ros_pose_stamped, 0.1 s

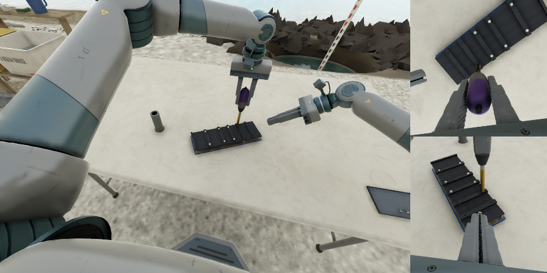R 663 -137 858, -2 78 -63, 98 -10 -15, 2. L 674 -4 930, 2 0 -100, -1 100 0, 33. Base. Head 14 50. Camera 131 17 1332, 62 16 -77, 24 -97 0
right_pose: {position: {x: 0.6630, y: -0.1372, z: 0.8579}, orientation: {x: -0.691, y: -0.581, z: -0.267, w: 0.336}}
right_gripper: {position: 0.0019}
left_pose: {position: {x: 0.6737, y: -0.0043, z: 0.9303}, orientation: {x: -0.005, y: 1.000, z: 0.002, w: 0.009}}
left_gripper: {position: 0.0328}
base: {forward: 0.0000, left: 0.0000, turn_left: 0.000}
head: {pan: 0.245, tilt: 0.873}

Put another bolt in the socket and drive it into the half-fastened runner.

right_pose: {position: {x: 0.6758, y: -0.1077, z: 0.8600}, orientation: {x: -0.641, y: -0.618, z: -0.310, w: 0.333}}
right_gripper: {position: 0.0001}
left_pose: {position: {x: 0.6741, y: -0.0050, z: 0.9299}, orientation: {x: -0.005, y: 1.000, z: 0.003, w: 0.012}}
left_gripper: {position: 0.0001}
head: {pan: 0.242, tilt: 0.874}
